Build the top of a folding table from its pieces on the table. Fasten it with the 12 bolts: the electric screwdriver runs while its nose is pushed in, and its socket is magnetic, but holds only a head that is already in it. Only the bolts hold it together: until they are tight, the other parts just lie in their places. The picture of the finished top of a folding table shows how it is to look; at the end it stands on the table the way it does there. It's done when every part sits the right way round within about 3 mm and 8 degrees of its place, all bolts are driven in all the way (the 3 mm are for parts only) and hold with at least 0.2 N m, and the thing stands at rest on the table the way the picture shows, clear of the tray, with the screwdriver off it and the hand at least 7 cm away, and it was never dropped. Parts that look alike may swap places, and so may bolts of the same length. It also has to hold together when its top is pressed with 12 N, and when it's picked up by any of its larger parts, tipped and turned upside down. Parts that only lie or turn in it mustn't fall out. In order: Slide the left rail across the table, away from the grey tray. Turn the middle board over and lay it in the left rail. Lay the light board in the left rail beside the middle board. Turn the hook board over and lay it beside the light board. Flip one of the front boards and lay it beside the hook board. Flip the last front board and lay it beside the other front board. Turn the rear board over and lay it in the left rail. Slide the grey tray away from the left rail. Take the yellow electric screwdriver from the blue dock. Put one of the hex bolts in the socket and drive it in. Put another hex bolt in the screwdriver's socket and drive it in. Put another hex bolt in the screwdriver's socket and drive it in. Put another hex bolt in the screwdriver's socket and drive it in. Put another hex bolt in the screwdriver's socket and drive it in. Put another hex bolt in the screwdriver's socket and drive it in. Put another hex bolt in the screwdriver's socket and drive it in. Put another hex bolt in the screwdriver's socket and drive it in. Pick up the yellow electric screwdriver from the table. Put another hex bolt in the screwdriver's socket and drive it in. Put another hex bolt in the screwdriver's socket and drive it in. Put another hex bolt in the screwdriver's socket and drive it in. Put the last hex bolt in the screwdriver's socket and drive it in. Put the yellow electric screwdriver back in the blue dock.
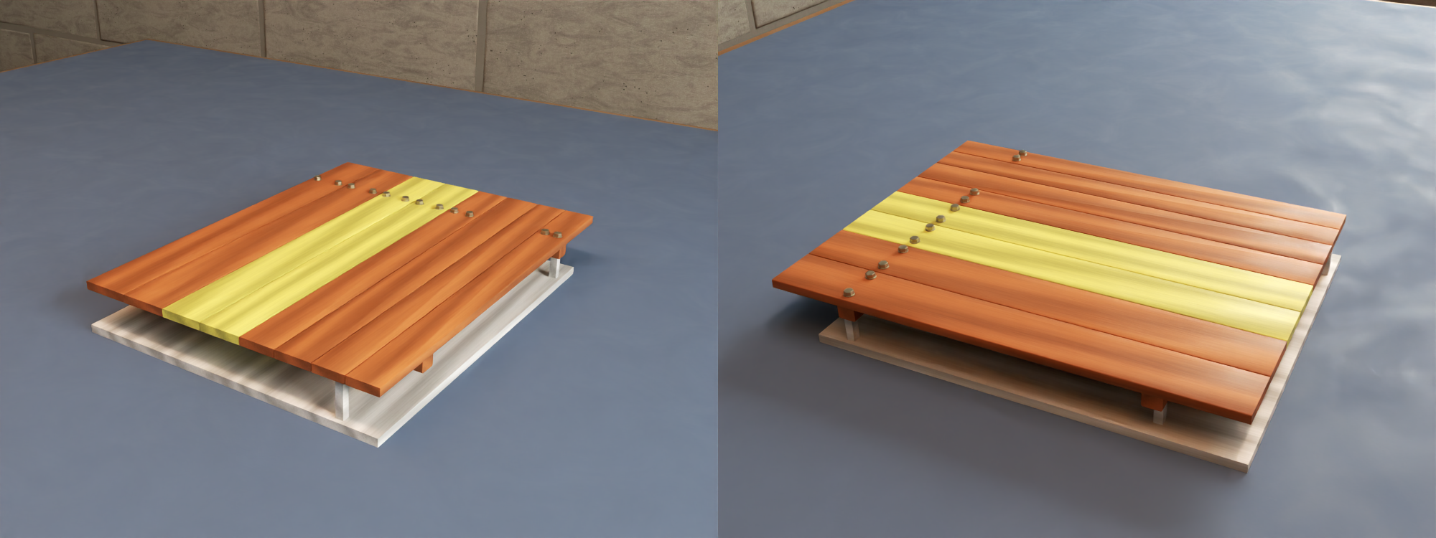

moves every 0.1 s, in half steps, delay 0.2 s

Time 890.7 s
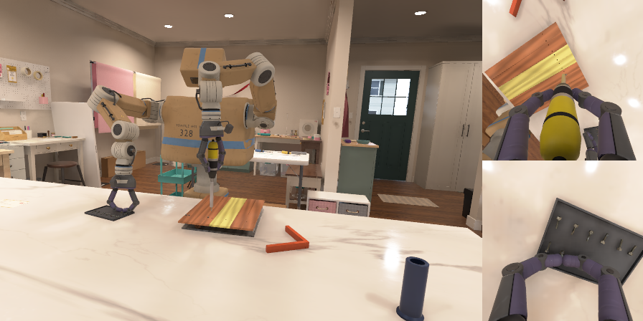C510 R394597512498600491400499507000t500492627i500507628e362493547 L476544484505600498438502422025t500521645i500480646e512462521

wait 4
Rt500502500
Ri500495498
hold
Ri500496499
R500498502t500501501
R500492502i500497499
R500488502
R500486502
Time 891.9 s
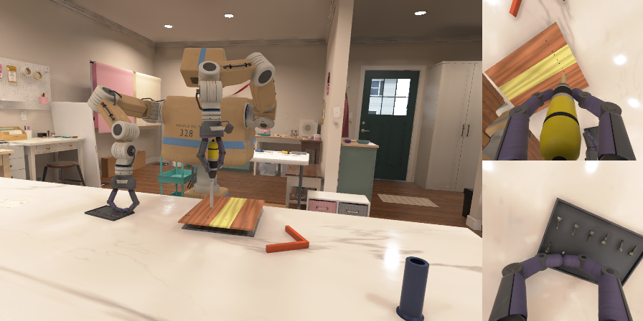C510 R394597512498600491400499507000t500492628i500507628e362493547 L476544484505600498438502422025t500521645i500480646e512462521

R500486504i500497499 L502496504
R500488504
Rt500502499
hold
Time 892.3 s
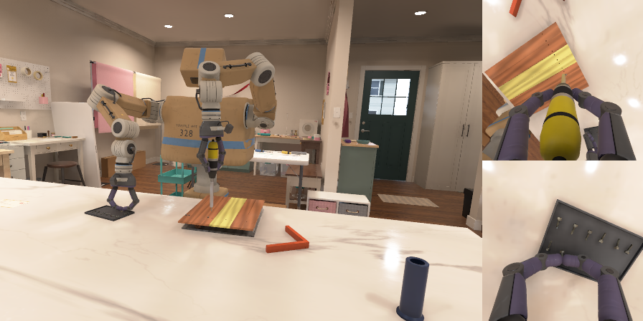C510 R394595512498600491400499507000t500492629i500506629e361492548 L476544484505600498438502422025t500521645i500480646e512462521

Ri500497498
hold
hold
hold
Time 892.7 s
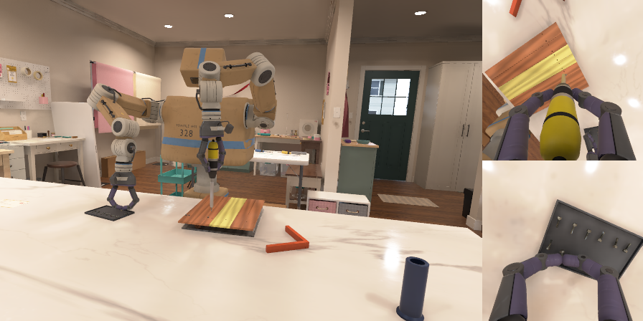C510 R394594513498600491400499507000t500492629i500506629e361491548 L476544484505600498438502422025t500521645i500480646e512462521

hold
hold
hold
hold
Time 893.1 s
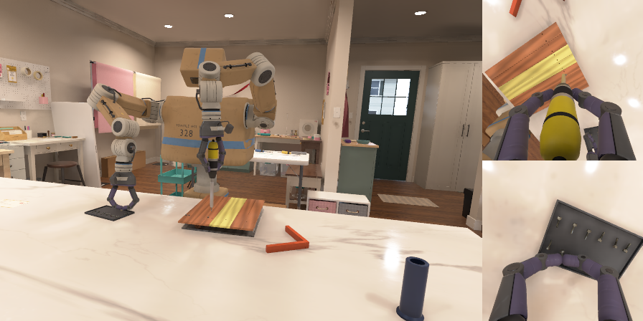C510 R394594513498600491400499507000t500492629i500506629e361491548 L476544484505600498438502422025t500521645i500480646e512462521

hold
hold
hold
hold
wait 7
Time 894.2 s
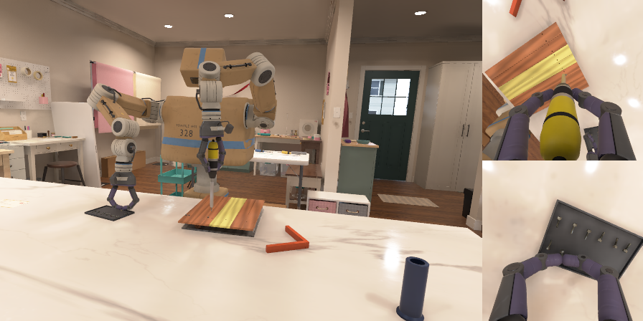C510 R394594513498600491400499507000t500492629i500506629e361491548 L476544484505600498438502422025t500521645i500480646e512462521

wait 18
L502502502
L504508502
L504516500
L504518500
L504514500
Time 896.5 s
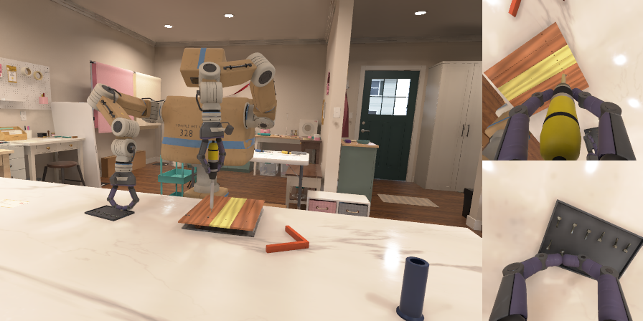C510 R393594513498600491400499507000t500492629i500506629e361491548 L476545483505600498438502422025t500521645i500480646e513462521

L502506502
L500502504
L500500504
hold
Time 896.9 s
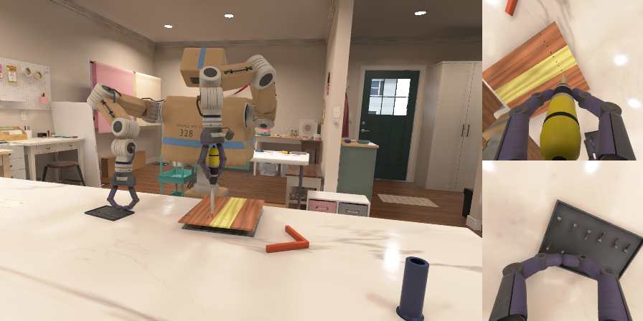C510 R394594513498600491400499507000t500492629i500506629e361491548 L477549483505600498438502422025t500521645i500480646e513464519

hold
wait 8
L502498504
L502500504
L500500502
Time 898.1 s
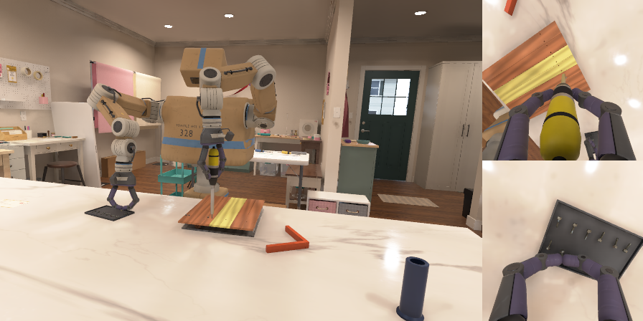C510 R394594513498600491400499507000t500492629i500506629e361491548 L476549483505600498438502422025t500521645i500480646e513465519

hold
L500498502
L502498502
hold
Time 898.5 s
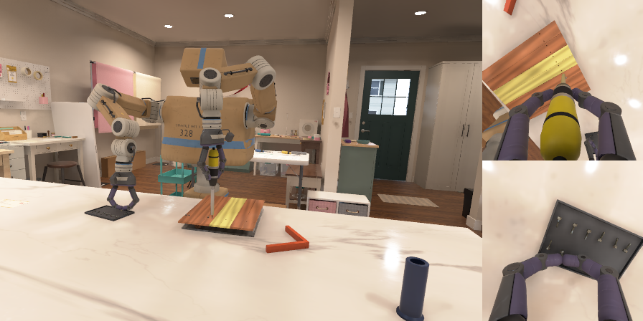C510 R394594513498600491400499507000t500492629i500506629e361491548 L476550483505600498438502422025t500521645i500480646e513465519

Ri500497499 L502496504
hold
L502496504
Rt500503499 L500498504
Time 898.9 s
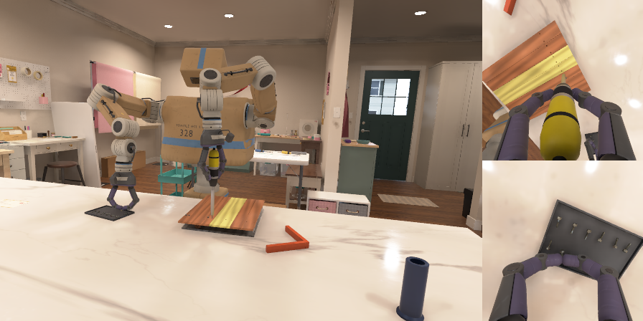C510 R394594513498600491400499507000t500492629i500506629e361491548 L477550483505600498438502422025t500521645i500480646e513465519

Ri500496498
hold
L498496504
hold
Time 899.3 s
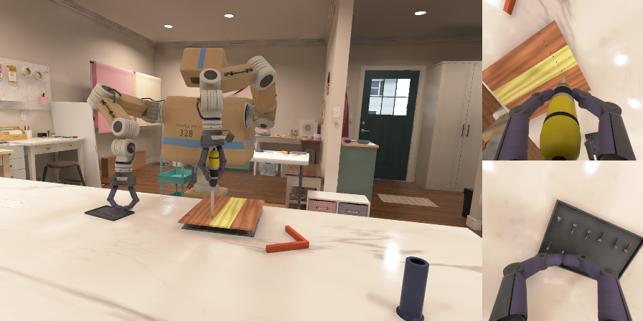C510 R394594513498600491400499507000t500492630i500506630e361491548 L477550483505600498438502422025t500521645i500480646e514465519

L500496502
hold
L502498500
hold
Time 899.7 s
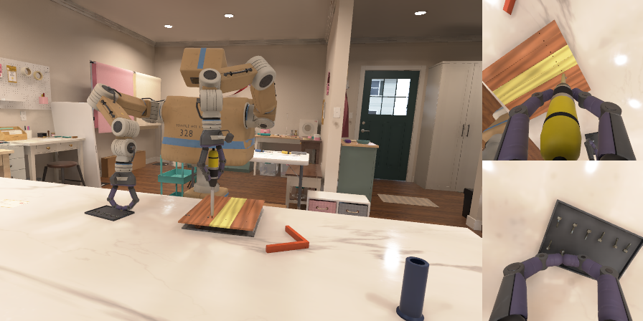C510 R394594513498600491400499507000t500492630i500506630e361491548 L476550483505600498438502422025t500521645i500480646e513465519

L502498502
hold
L502498504
L500498506
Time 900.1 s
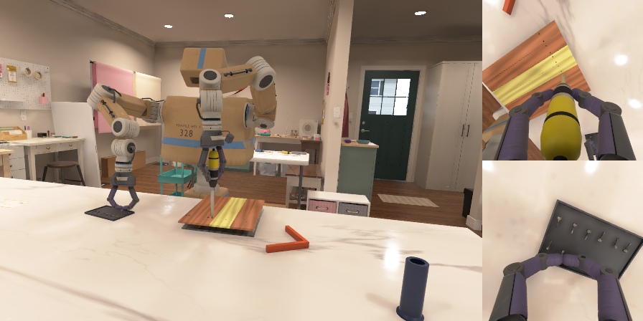C510 R394594513498600491400499507000t500492630i500506630e361491548 L477551482505600499438502422025t500521645i500480646e513466519

hold
hold
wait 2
Le503530482
hold
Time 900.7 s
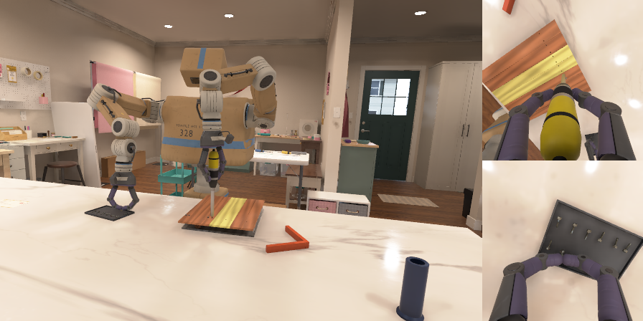C510 R394594513498600491400499507000t500492630i500506630e361491548 L476551483505600498438502422025t500521645i500480646e513466519

L502502502500500500500
L500504502
L500504504
L502506504t500477490i500532485
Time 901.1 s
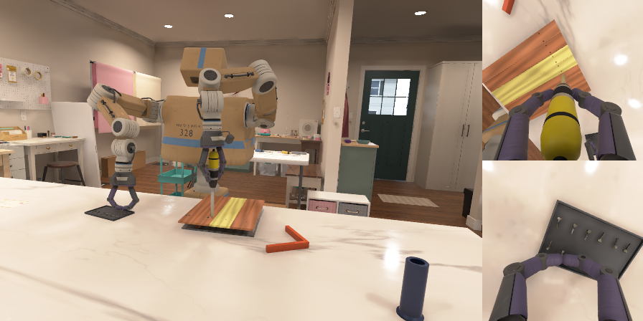C510 R394594512498600491400499507000t500492630i500506630e361491548 L476551483505600498438502422025t500521645i500480646e515469516

L502508504
L502508504
L502508504i500533485
hold
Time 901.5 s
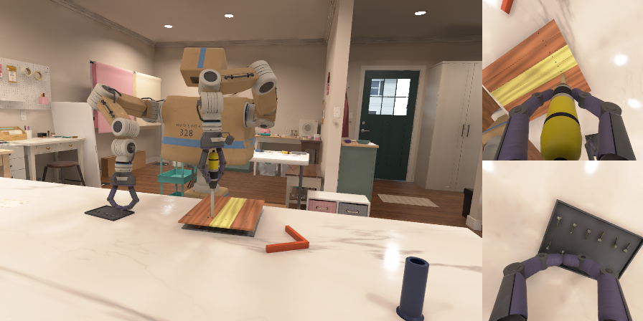C510 R393594513498600491400499507000t500492630i500506630e361491548 L476552483505600498438501422025t500521645i500480646e515470516

Li500532485
L502506502
hold
L502506504
